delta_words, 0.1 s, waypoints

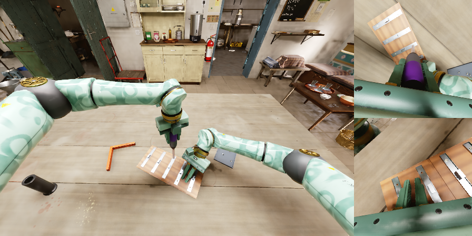R 38 555 204, -47 70 -54, -76 0 65, 10. L -17 396 301, 0 100 -1, 91 0 41, 33. Base. Camera 1339, 0 68 73, 100 0 0

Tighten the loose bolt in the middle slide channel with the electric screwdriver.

R down 6 tipaway 0 L right 1 down 9 away 3 ccw 1 close 10 B500500500
